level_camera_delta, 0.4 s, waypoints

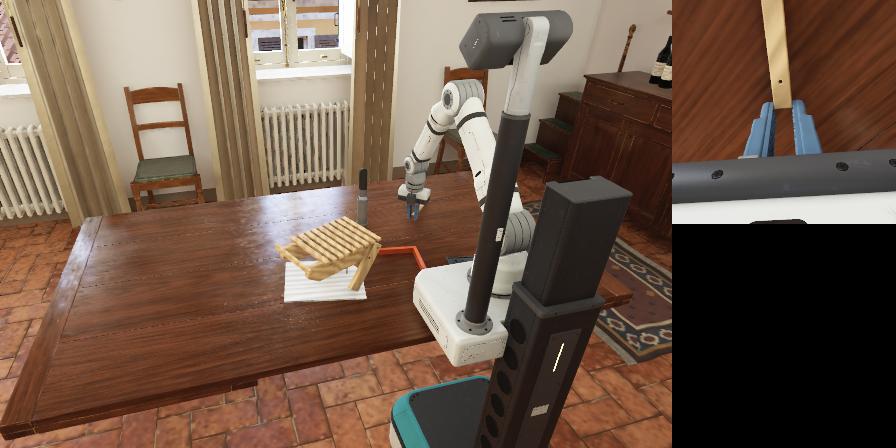R 295 848 1510, 3 100 6, 90 0 -44, 15. Base. Camera 874, 0 50 86, 100 0 0

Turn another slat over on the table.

R500513499494500503496 B500500500
